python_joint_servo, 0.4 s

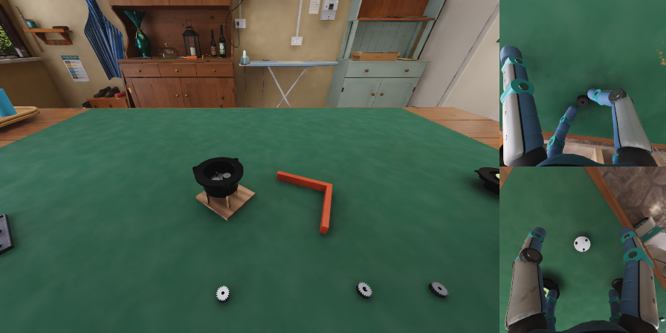R joints 66 111 -105 98 -72 51 80, 268 -645 111, 0 0 -100, -2 100 0, 126, tips 0 -73 123, 72 0 123, 0 72 123, -72 0 123. L joints 30 93 -70 82 -76 49 -46, 314 646 14, 0 0 -100, 79 -61 0, 25, tips 0 19 123, 96 0 109, 0 -20 123, -95 0 110. Torso joints 445. Base. Head -3 35. Camera 164 -5 295, 82 -5 -57, -6 -100 0
right.servo_j([1.160, 1.946, -1.828, 1.706, -1.260, 0.893, 1.395])
right.gripper.move(0.126)
right.move_thumb(0.000, -0.073, 0.123)
right.move_index(0.072, 0.000, 0.123)
right.move_middle(0.000, 0.072, 0.123)
right.move_ring(-0.072, 0.000, 0.123)
left.servo_j([0.529, 1.620, -1.217, 1.426, -1.332, 0.860, -0.798])
left.gripper.move(0.025)
left.move_thumb(0.000, 0.019, 0.123)
left.move_index(0.096, 0.000, 0.109)
left.move_middle(0.000, -0.020, 0.123)
left.move_ring(-0.095, 0.000, 0.110)
torso.move(0.445)
base.move(0.000, 0.000, 0.000)
head.move(-0.058, 0.612)

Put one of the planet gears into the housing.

left.gripper.move(0.015)
left.move_thumb(0.000, 0.014, 0.123)
left.move_middle(0.000, -0.013, 0.123)
left.move_ring(-0.096, 0.000, 0.109)
head.move(-0.057, 0.612)
